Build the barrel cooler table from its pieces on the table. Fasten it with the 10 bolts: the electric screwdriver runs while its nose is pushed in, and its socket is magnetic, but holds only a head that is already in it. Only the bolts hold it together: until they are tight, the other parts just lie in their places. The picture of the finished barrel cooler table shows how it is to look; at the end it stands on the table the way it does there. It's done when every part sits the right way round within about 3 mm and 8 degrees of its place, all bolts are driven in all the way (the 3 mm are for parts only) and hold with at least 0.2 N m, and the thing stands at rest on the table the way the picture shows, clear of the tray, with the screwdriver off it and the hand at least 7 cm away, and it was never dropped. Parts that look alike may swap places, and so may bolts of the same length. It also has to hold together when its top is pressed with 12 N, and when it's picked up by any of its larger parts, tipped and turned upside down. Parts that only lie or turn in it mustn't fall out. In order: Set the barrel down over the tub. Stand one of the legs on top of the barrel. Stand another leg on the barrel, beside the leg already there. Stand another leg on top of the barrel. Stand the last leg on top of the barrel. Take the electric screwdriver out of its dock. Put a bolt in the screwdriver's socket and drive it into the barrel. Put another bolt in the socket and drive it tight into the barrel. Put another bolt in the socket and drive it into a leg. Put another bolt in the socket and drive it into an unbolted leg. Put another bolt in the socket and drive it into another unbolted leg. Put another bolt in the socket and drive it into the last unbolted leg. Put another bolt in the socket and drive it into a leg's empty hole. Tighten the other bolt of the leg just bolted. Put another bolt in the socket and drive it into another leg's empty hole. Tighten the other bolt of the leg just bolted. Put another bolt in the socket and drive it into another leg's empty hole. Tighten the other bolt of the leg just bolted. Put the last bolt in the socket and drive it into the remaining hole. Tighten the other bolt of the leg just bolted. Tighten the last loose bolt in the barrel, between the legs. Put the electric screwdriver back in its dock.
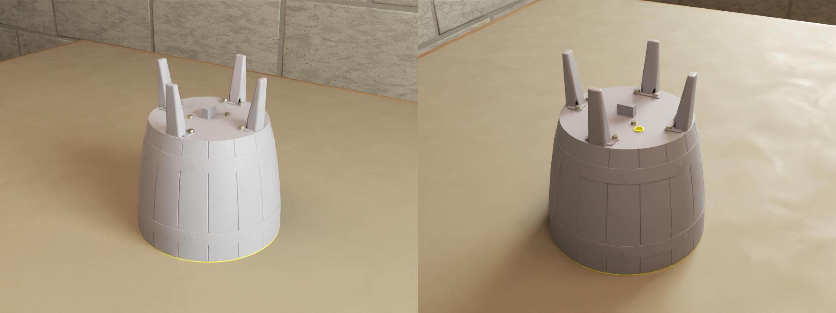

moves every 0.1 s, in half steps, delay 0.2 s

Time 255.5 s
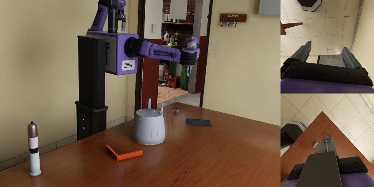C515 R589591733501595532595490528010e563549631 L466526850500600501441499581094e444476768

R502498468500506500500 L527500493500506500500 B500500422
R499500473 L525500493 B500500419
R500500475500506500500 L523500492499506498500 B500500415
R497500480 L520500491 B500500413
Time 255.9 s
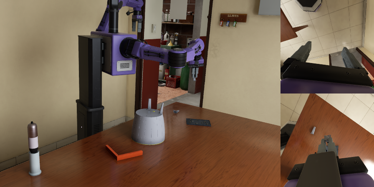C515 R592591697508595532599490504010e541548604 L501526840500600501463499593094e460476768

R497498480500504500500 L516498490 B500500411
R496498485 L512498491500502500500 B500500411
R495498489500502500500 L509498494500502500500 B500500410
R496500493 L505500497 B500500410
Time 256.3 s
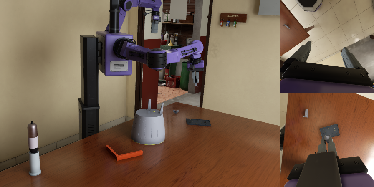C515 R586591663516595529597490480010e518547587 L532526823501600500486500599094e472476764

L503500497500502500500 B500500410
L499500498 B500500411
R500500500 L498500501 B500500412
R501500504 L495500505 B500500415
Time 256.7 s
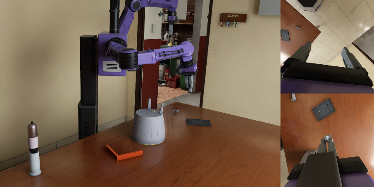C515 R570591628523595524589490455010e485547572 L561526796501600500513500599094e487477755

R504498507 L494500510500498500500 B500500418
R509498512498498501500 L493500514 B500500421
R512498513498496501500 L492500517500496500500 B500500424
R514500513 L492500519500496500500 B500500428
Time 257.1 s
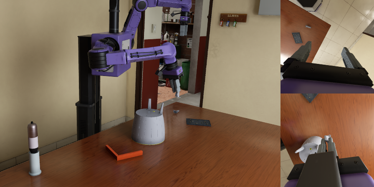C515 R548591600528595518575490435010e452547567 L580526766501600500537500593094e499476744

R516500514500496500500 L491500521500494500500 B500500433
R521500515500496500500 L492498525 B500500438
R523500517500494500500 L491498529499494498500 B500500444
R525500518500494500500 L492500533500494500500 B500500449
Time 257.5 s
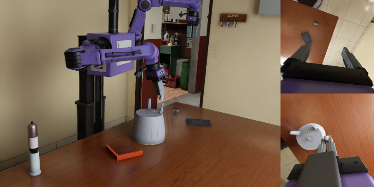C515 R527591583530595511561490422010e427548568 L589526740501600500553500585094e506476733

R527500518500494500500 L493502535500494500500 B500500455
R532498519500492500500 L495500534500494500500 B500500461
R534498518500492500500e536516495 L495500536500492500500 B500500468
R536498520500492500500 L494500539500492500500e493498506 B500500474
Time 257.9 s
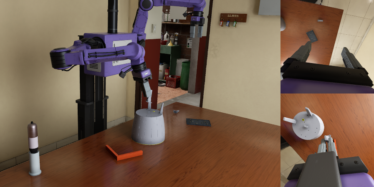C515 R512591574531595508552490415010e411549572 L592526723501600500563499578094e508475726

R536500520500492500500 L495500543500492500500 B500500481
R538500519499492498500 L495500545500492500500 B500500488
R538500519500492500500 L495500545500492500500
R538500519500492500500 L495500545500492500500
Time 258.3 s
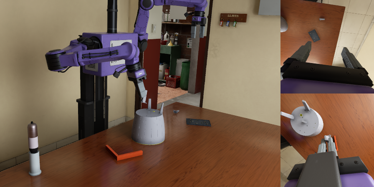C515 R507591572531595507549490413010e407552573 L593526718501600500566499575094e509475722

R534500518500494500500 L496500538500492500500
R524498512 L496500526
R514500507499496498500 L498500515
R505500503
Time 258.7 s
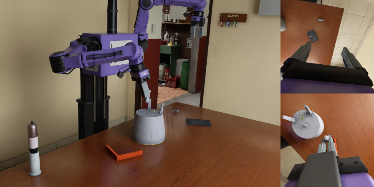C515 R513591575531595508552490415010e413553573 L593526724501600499563500578094e508474724

R502500501500498500500
hold
hold
hold
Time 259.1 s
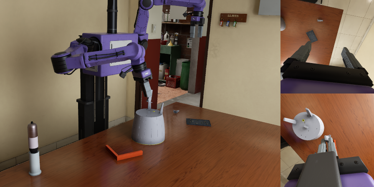C515 R514591575532595508553490416010e414554573 L592526725501600500562500578094e508474724

hold
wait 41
R498502507502494499500
R493504514502484501500
R488508524505472503500
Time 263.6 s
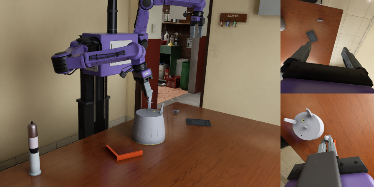C515 R514591575531595509553490416010e414553573 L592526725501600500562499578094e508474724

R483510529507462502500
R480512536511456501500
R479512539513452501500
R480512540513452501500
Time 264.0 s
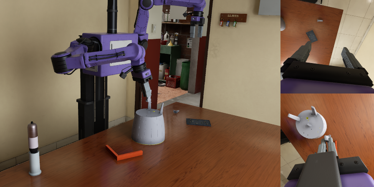C515 R513592578529595514563492423010e413553573 L592526725501600500562499578094e508474724

R480512540512452499500
R480512542514452496500
R478512543515452494500
R478512543516452492500
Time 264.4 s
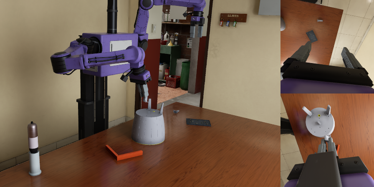C515 R509594585523593527581497442010e413554573 L592526725501600500562499578094e508474724

R480512540516452492500
R480512540518454489500
R480510542517456487500
R480510542519458487500
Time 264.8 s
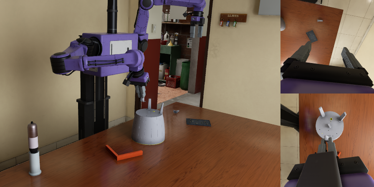C515 R506596592518590540594497465010e412554573 L592526725501600500562499578094e508474724

R480510540517460485500
R482522534515466488500
R486540526512472489500e497522505
R490556517509482494500
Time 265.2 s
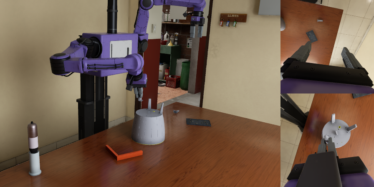C515 R503598599512583554599492490010e411556573 L592526725501600500562499578094e508474724

R494564510
R499558504
R501544502
R502528501
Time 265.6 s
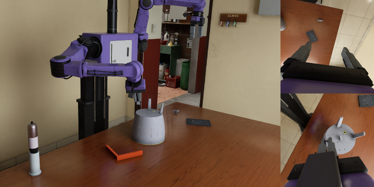C515 R501606602509580559599488500010e411559574 L592526725501600500562500578094e508474724

R501518502
R500512500
R500510500
hold
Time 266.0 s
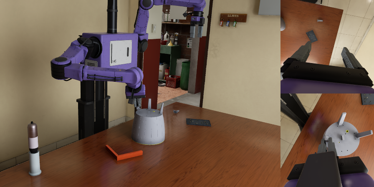C515 R501611602509580559599488500010e411561574 L592526725501600500562499578094e508474724

R500504500
hold
hold
hold
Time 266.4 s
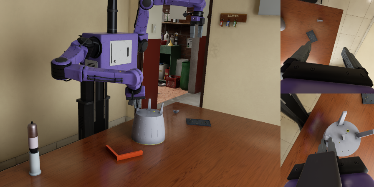C515 R501612602509580559599488500010e412561574 L592526725501600500562499578094e508474724

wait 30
R500502500498500499500
R498504499496498499500
R498506499
R498506499496498501500
hold
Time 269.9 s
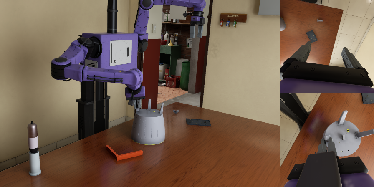C515 R501613602510581558599488500010e411561574 L592526725501600500562499578094e508474724

R500504500
R500504500498500501500
hold
R500504500
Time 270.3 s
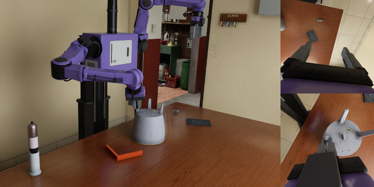C515 R501614602509582557599489501010e411561574 L592526725501600500562499578094e508474724

R500504500
R500504500
R500504500
R500504500
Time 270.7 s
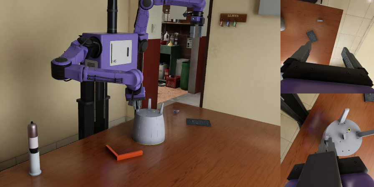C515 R501614602509582556599489501010e412561574 L592526725501600500562499578094e508474724

R498504501
R498504501
R500504500
hold
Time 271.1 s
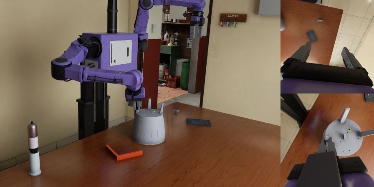C515 R501615602509582556599489501010e412561574 L592526725501600500562499578094e508474724

hold
R500500500
hold
hold
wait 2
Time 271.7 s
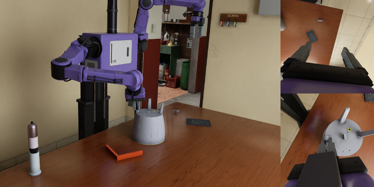C515 R501615602509582556599488501010e411561574 L592526725501600500562499578094e508474724

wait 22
R500500500500500500522
hold
hold
hold
hold
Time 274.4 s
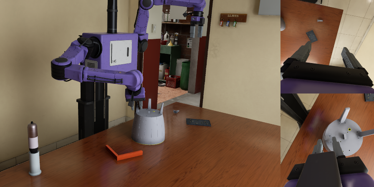C515 R501615602509582556599489501032e412561574 L592526725501600500562499578094e508474724

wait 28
R499492498 L498508501499498502483
R498472492 L494528502496494507500
R492450484500500500505 L490556503492488517473
R482434472502498501500 L486588504488480526500e542510487
R466434457503496505514 L485608504485474531489
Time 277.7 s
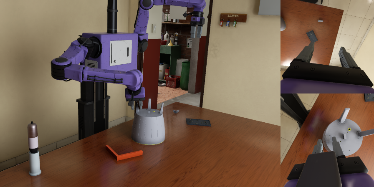C515 R501614601509582556599489501032e411561574 L592527725500600499561501579077e508474724

R443448438507494511500 L482618503486470535500e562520486
R423464425510494514509 L481616499486468535500
R408478416512494515500 L479610497488466534500
R401484414510494516500 L477604498488464532500
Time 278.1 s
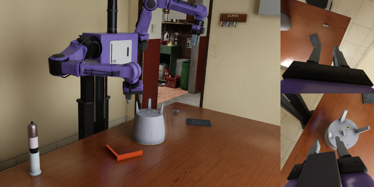C515 R496604595506582557600490503051e409556574 L590542726486599491550515585038e516476723

R399486413508496516500 L476600496490462532500e565524512
R399486413505500517500 L478596495490460532500
R401486412502504516500 L480592495492460531500
R400486410498506515505 L480590495492460531500
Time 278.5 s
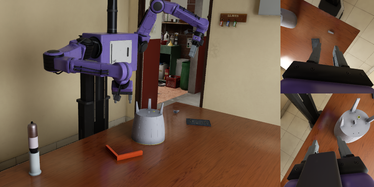C515 R481601582498578562600498505060e402552575 L587560726470593480529528592038e526479725

R402488410496508516500 L478590495494460531500e564536514
R402490410491510515497 L478590493494460531500
R404490409489514513500 L480590493495460530500
R403488405485516512500 L480588493495460530500
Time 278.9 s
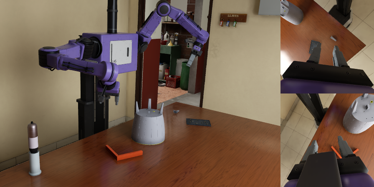C515 R465598568494578562600506502065e396548577 L584575725460586468502535593038e537484727

R403486405483520513507 L481586492495458530500e562548523
R405486405478520512500 L481582492495458530500
R405488405474522511500 L481582492496458532500
R405488405471524508500 L484582494498460532500
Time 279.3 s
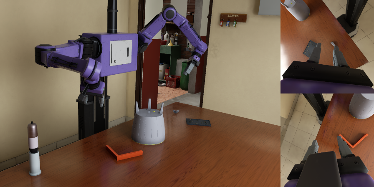C515 R450596553494582558599512493062e392546578 L581589724454577457475536590038e547491731

R403490403469526508500 L484582496498460532500
R402490402467526507500 L484584496498462532500e552570532
R401490398465528507500 L484586494498460532500
R403488397460528506500 L482588494498462533500
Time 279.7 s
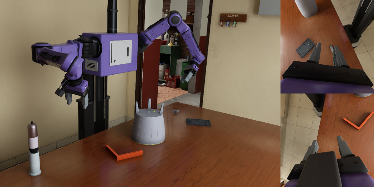C515 R435594538497589546596515478062e387544581 L579603723452568445450531581038e556500736

R403488399460528506500 L484588494500462533500
R406488402458528505500 L482588494501462535500e538586534
R407488406458528505500 L484588494501464535500
R413494413460526506500 L484588496500466533500
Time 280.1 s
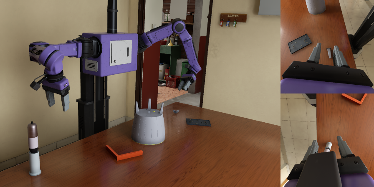C515 R420593522500596528591512461062e384543583 L576617723453558434429520568038e564512741

R427508428466522505500 L489586497501472527500
R447522446474516505500 L491578498501480518500
R469532467 L494562500501488510500e511562510
R485530481 L496544501
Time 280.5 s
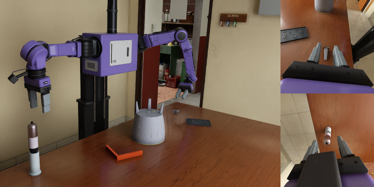C515 R406591508500600508585504447062e382543584 L573631722456550425416505553038e569527747

R496522491496502501500
hold
hold
hold
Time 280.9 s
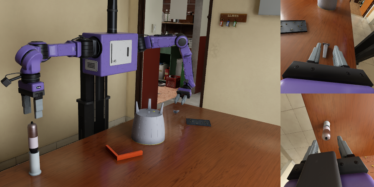C515 R403596504499600502582502443062e381543585 L573640722457548423413501549038e570536748

hold
L500500500
hold
hold
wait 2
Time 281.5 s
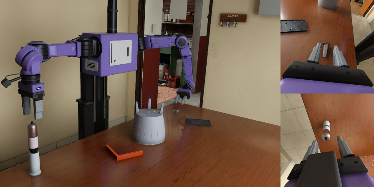C515 R403597504499600501582502443062e381543585 L573640722458548423413501549038e570536748

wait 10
L499504498
L496516493
L494530485
L493540479500502500500
L490544478
L491540480
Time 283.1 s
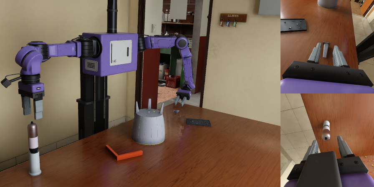C515 R402597504499600501582502443062e381543585 L572643721457548423413501549038e571537748

L490532486
L494522491
L497512495
L497508497
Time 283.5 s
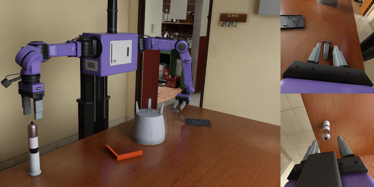C515 R403597504499600501582502443062e381543585 L570650718457548424413501550038e571544746

hold
hold
L499502498
hold
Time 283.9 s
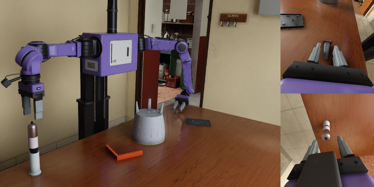C515 R403597504499600501582502443062e381543585 L570651717457548424413501550038e571545746

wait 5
L500498500500500500497
hold
L500500500500500500497
hold
